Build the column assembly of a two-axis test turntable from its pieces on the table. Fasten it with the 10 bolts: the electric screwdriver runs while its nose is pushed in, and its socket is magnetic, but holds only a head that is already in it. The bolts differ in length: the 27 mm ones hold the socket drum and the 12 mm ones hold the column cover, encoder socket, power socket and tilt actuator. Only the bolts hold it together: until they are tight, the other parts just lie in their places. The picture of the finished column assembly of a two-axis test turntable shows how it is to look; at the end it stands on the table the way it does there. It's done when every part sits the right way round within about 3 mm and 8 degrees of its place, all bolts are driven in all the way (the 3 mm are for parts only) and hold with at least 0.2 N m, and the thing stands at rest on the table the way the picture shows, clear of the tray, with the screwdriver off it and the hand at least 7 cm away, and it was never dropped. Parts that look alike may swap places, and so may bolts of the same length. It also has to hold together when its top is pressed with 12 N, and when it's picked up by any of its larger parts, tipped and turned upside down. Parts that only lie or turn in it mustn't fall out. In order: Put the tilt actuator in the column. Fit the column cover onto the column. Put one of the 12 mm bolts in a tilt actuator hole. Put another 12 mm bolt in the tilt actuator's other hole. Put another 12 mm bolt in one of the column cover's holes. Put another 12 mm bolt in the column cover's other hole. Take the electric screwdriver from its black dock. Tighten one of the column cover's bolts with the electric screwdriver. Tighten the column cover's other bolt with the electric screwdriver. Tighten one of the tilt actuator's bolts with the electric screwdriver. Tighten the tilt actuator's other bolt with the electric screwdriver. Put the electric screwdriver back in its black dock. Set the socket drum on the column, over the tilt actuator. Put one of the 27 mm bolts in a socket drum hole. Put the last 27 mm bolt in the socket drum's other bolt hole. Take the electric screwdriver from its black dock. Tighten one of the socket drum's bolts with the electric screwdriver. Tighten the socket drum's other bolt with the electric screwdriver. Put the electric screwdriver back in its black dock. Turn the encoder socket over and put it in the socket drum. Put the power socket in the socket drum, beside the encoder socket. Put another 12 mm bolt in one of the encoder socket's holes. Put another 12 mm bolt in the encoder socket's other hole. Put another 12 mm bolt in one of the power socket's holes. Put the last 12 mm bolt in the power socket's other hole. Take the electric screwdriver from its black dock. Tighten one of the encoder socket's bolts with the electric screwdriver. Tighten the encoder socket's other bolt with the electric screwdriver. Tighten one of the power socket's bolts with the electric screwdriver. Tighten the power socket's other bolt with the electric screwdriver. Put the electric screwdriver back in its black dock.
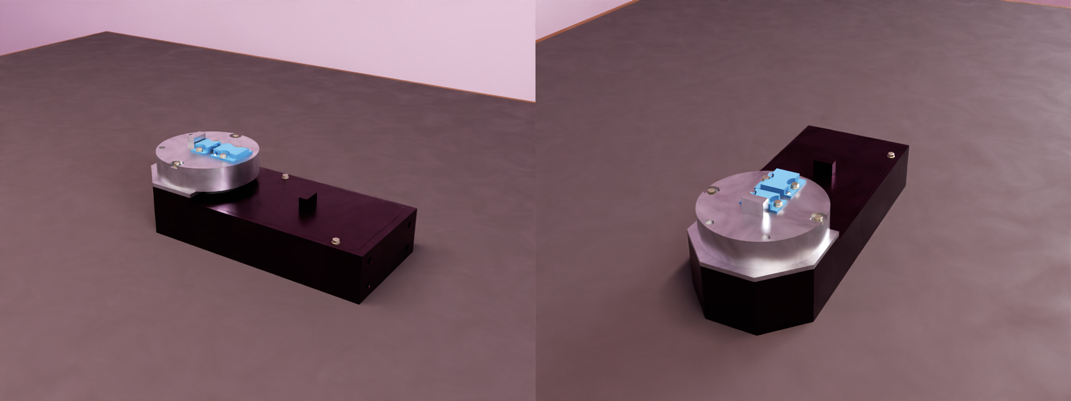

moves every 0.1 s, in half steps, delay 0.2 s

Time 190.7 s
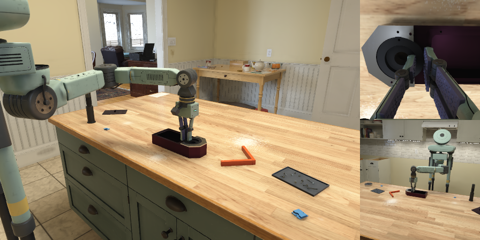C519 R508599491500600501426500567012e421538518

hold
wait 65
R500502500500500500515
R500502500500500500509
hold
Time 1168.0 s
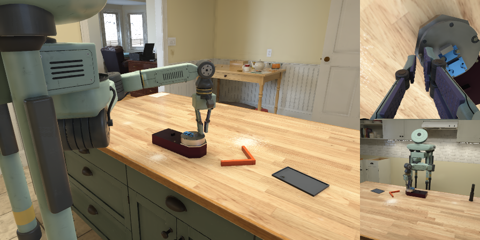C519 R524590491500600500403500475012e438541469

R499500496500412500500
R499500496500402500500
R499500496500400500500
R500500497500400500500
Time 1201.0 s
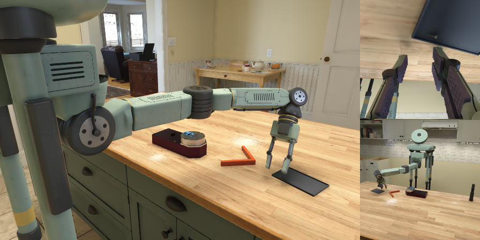C519 R582603434468582452583500444040e514548439

R502508499
R502508499
R501506502
R502502503
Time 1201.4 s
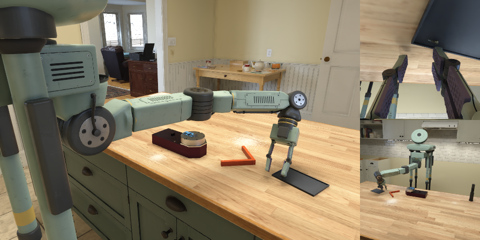C519 R582605434468582452583500444040e515550439

R502500503
R502500503
R502500503
R502500503
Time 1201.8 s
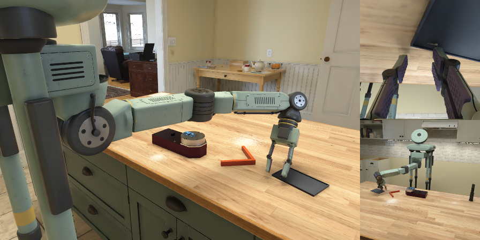C519 R582606435468582452583500444040e516550437

R502500503
R501500504
R501500504
R498496501
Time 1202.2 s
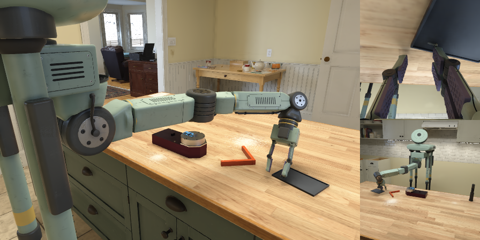C519 R583606435468582452583500444040e517550436

R498492497
R499486498
R500486500
R500492500
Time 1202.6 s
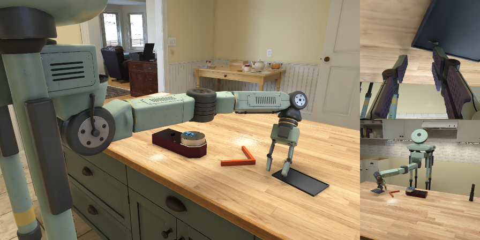C519 R582605436468582452583500444040e516550436

hold
hold
hold
hold
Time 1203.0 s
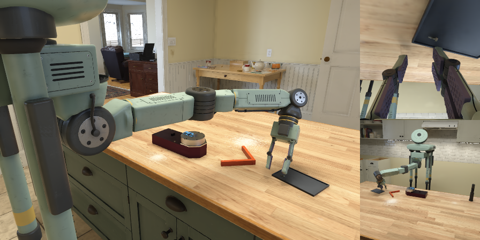C519 R582604436468582452583500444040e516549437

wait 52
R500496500502498499500
R501490502503492498500
R502486503508484497500
R502488503512472493500
R504490502517462492500
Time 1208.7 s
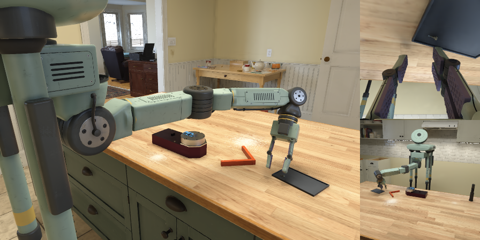C519 R583602436472584453586500449040e513547441

R504494502521452491500
R507496499525448493500
R508496501528444493500
R508496501530442496500
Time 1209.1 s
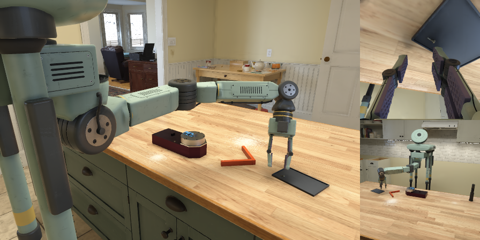C519 R584601436488591459597501474040e502544450

R508498501528442501500
R511500501528442503500
R511500501528444506500
R510500500523450507500
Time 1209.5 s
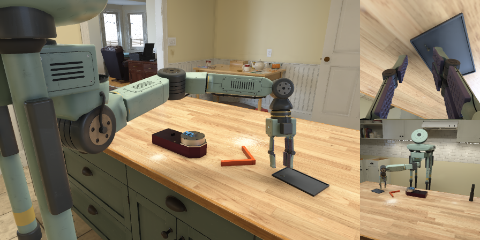C519 R586600436504598481598501521040e494534455

R509502498521456507500
R508504501516466508500
R507502499511478507500
R504504499505486503500
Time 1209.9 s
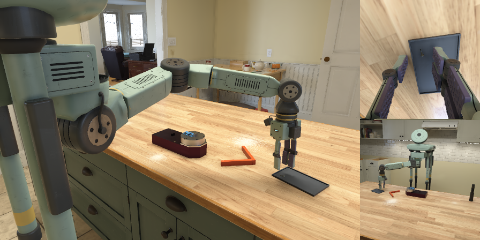C519 R588601436502600497587500550040e498528451

R502504499503494500500
R500504500501496502500
hold
R500502500
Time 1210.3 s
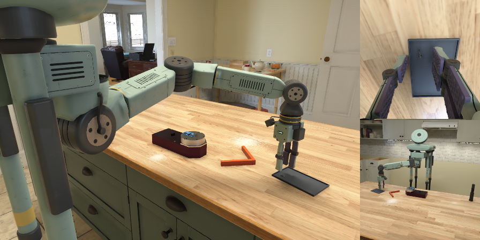C519 R588601436501600500583500556040e499528450

hold
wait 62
R500500500500500500471
R500506500
R500514500500496500500
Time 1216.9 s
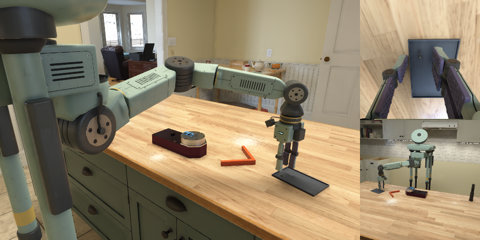C519 R588602436500600500583500556040e500528450

R500520500500494500500
R499520498500494500500
R499518498500496500500
R500518500502496499500
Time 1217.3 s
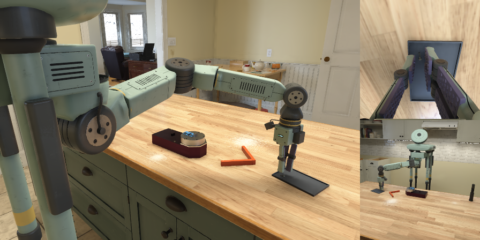C519 R588605436500600500581500559011e500529450

R500518500
R500514500500498500500
R500512500
R500510500
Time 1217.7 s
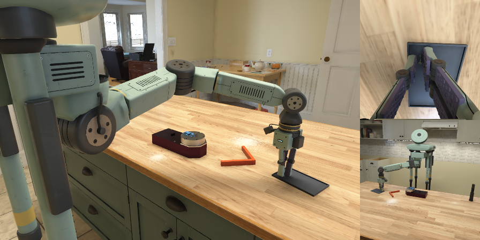C519 R588608436500600500580500560011e500530450

R500508500
hold
R500502500500500500494
R500502500500500500494
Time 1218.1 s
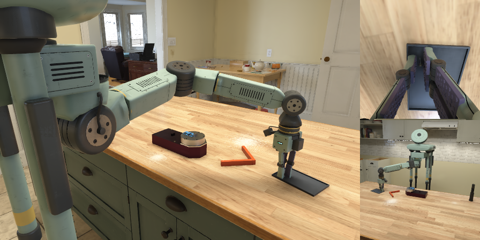C519 R588610436500600500579500561011e500531450

R500502500500500500495
R500496500
hold
R500502500
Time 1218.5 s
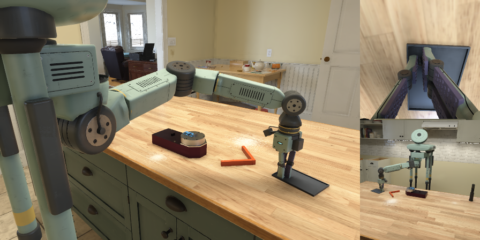C519 R588610436500600500579500561006e500531450

hold
hold
hold
hold
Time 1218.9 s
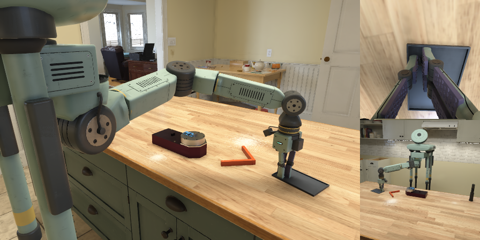C519 R588610436500600500579500561006e500531450

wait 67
R500496500
R497484502
R492470506500502500500
R487458516500504500500
R477448526500504500500
R465436533500506500500
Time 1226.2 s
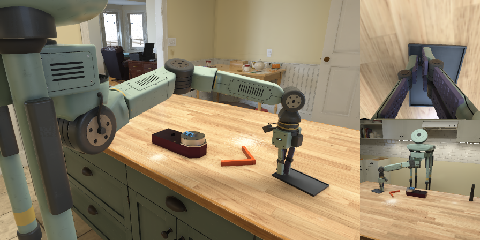C519 R587606437500600500580500560006e499530451

R456428537500508500500
R451428541498510501500
R448430546498510501500
R441434551500510500500
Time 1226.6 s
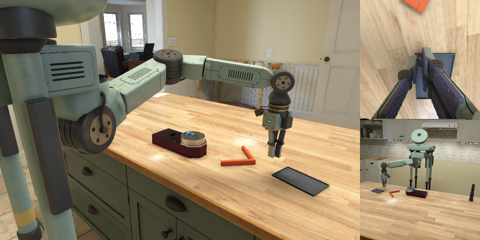C519 R579592444501600500583499556006e491522454

R435446554501512502500
R431460557500514503500e431498526
R429474561498514501500e430516530
R425488567498514501500
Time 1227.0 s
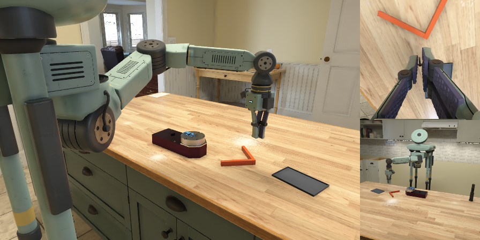C519 R567579455500600501587499549006e478515458

R425500567501514502500
R425506567501514502500
R422512566498514501500
R421516568498514501500
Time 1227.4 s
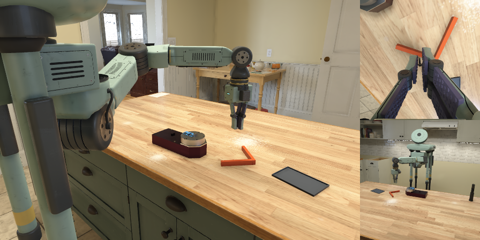C519 R549577470500600501592499538006e459517464

R426520564500512500500
R433526558501512502500
R438532551501512502500e451526506
R448532541500510500500
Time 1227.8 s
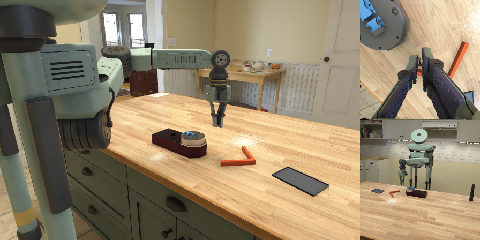C519 R533582484500600500596500529006e444520466

R458530533500506500500
R475522520500504500500
R489516509
R497512502
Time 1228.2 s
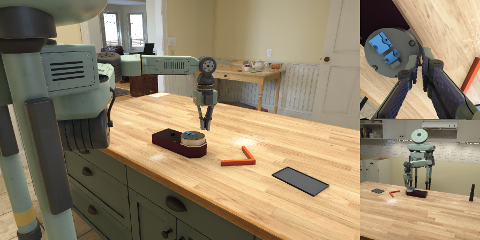C519 R524587491500600500597500524006e437525466

R498508501501500502500
R500504500
hold
hold
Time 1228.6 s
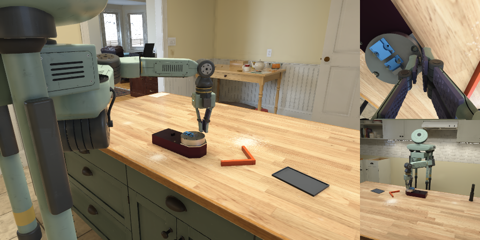C519 R524589491500600500597500524006e437525466

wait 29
R500502500500498500500
R500506500500494500500
R500510500500490500500
R500510500
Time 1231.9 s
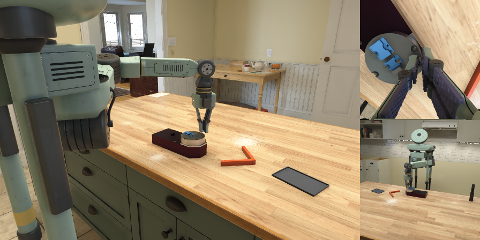C519 R524589491500600500597500524006e437525466

R500508500
hold
R500502500500500500506
hold
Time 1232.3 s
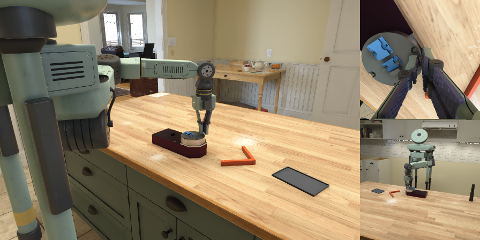C519 R524591491500600500596500529006e437526467

hold
hold
R500500500503496500500
R500496500510488503500
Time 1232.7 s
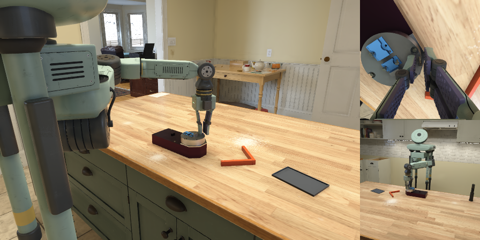C519 R524592491500600500596500529012e437526467

R502494499518484506500
R502494496526488510500
R502498496533496512500
R502498496536500513500
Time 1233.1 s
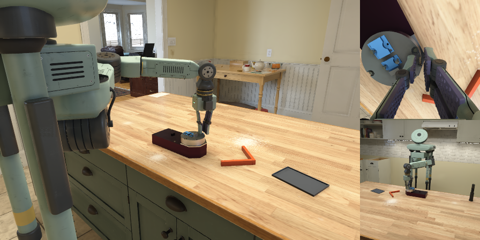C519 R524591491496600509593500536012e439521466

R503498495534500514500e529484498
R503498495534500514500e531500501
R502500496534500514500
R501500494535500516500
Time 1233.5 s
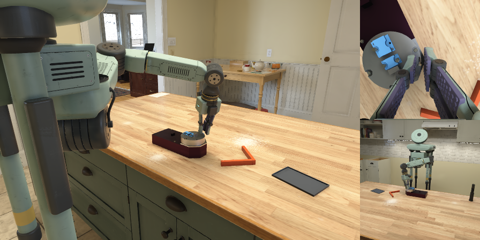C519 R525590490487593533593500537012e445517465

R501500494534500514500
R502502496534500514500
R502502496534500514500
R503502495535500516500
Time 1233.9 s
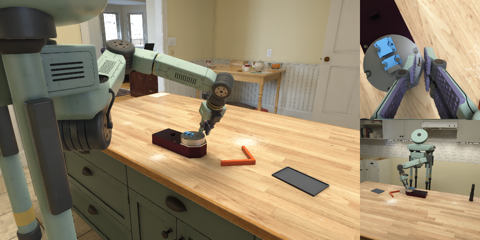C519 R525590489479582553593500537012e451514464

R501502494535500516500
R501502494534500514500
R502502496534500514500
R502502496534500514500
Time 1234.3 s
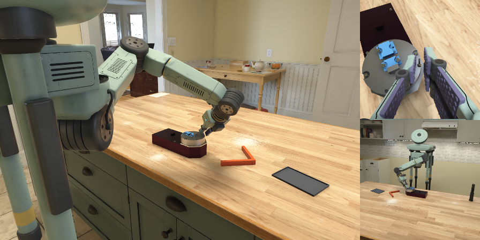C519 R525591488471561573593500537012e466513461

R502504496536500513500
R502504496536500513500
R502504496534500514500
R502504496527500512500e550518486
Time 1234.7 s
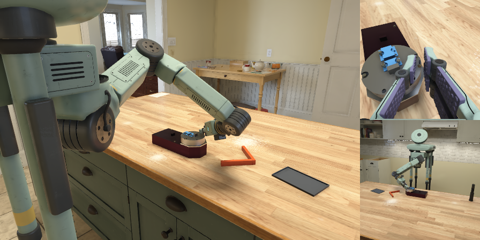C519 R526592487466538586593500537012e478517459

R502504499519500508500e540506483
R500500500
hold
R500498500500500500500
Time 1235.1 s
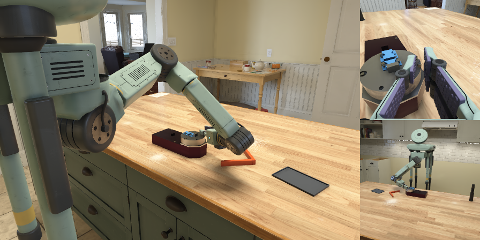C519 R526592487464521591593500537012e485520456

hold
hold
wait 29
R500504500
R500506500
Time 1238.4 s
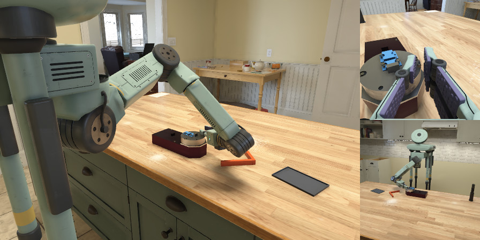C519 R526592487464520591593500537012e486520456

hold
hold
R499500498500500500488
hold
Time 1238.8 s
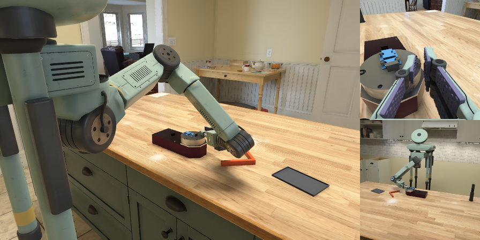C519 R526593487464519591593500537012e486520456

hold
hold
hold
hold
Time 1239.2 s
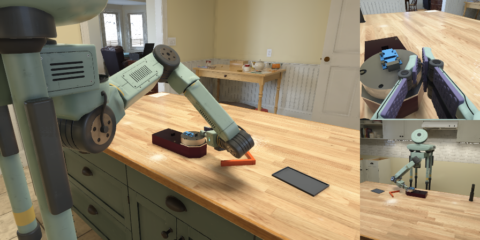C519 R526593486464519591593500537005e486520456

hold
hold
hold
hold
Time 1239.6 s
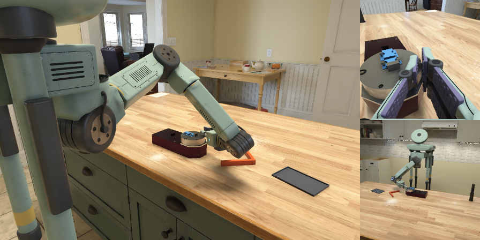C519 R526593486464519591593500537005e486520456

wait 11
R500496500
R498484501
R497474502497500500500
R494468502488500494500
R490474503474500490500
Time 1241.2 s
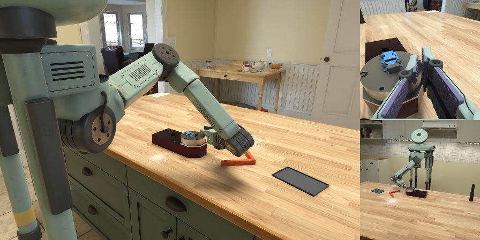C519 R526591487464520591593500537005e486519456

R483480508460502485500
R479486509450502481500e389470524
R475488510445502479500e371488528
R474492513443502479500e364516528
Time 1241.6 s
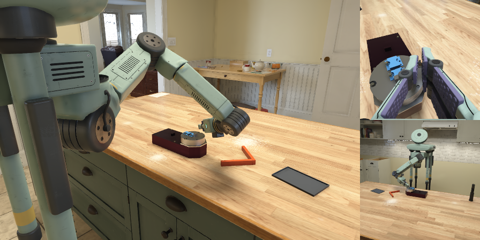C519 R523585488468547583593501536005e468509459

R474492513441504477500e369530522
R476492514441504477500
R474492515441504477500
R476496514440502479500
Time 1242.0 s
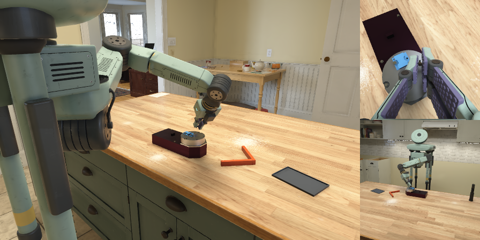C519 R518584490478577560594500534005e448512463

R476500514444502481500
R478504515448502482500
R480508513455502485500
R485512510464502487500e478530505
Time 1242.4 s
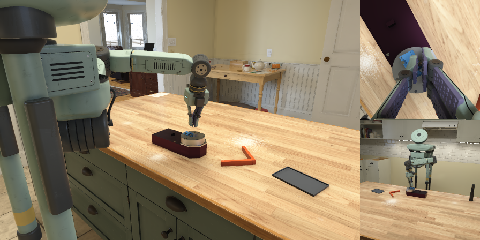C519 R512583493494598519595500531005e427521464

R491514505479502493500
R494512502490500497500
R497512500494500499500
R498510501
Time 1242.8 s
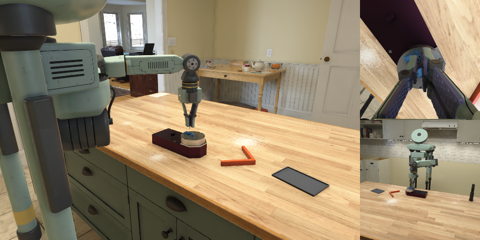C519 R510585494500600502595500530005e424526464

hold
hold
hold
hold
